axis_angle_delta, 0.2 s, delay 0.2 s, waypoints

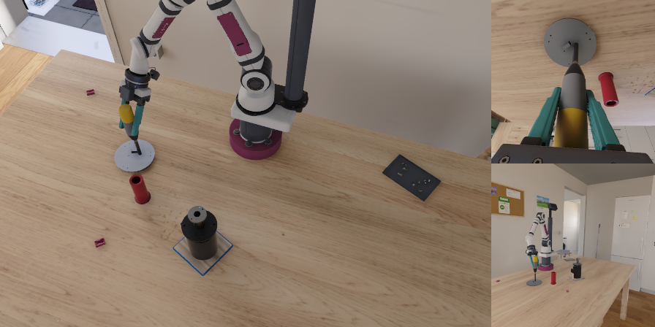R 198 -322 149, 49 -12 -86, 24 97 0, 37. Camera 844 283 1118, -54 -20 -82, -34 94 -1

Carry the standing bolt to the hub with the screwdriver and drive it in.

position: 0.0 0.0 1.5; rotation: -0.44 0.38 0.81 0.4; gripper: 0.0
